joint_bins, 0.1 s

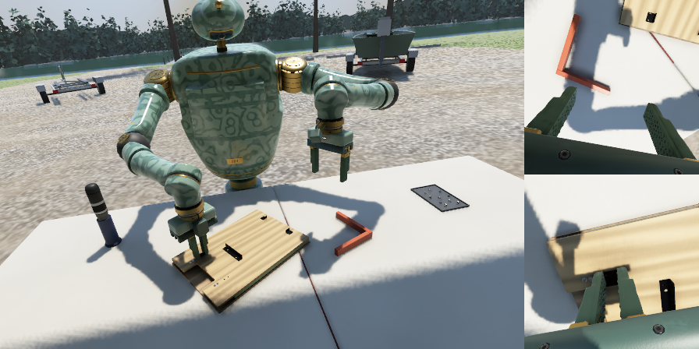R joints 73 9 -73 62 95 -107 -141, 571 -59 37, 0 0 -100, -70 71 0, 15. L joints 75 60 -62 115 127 -126 -131, 450 300 183, 0 0 -100, -73 -69 0, 81. Torso joints 281. Base. Camera 1155 159 534, -90 -5 -44, -2 100 -9

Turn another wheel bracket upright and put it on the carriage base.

128 127 128 126 127 129 126 0 128 128 128 128 128 128 128 188 128 128 128 128
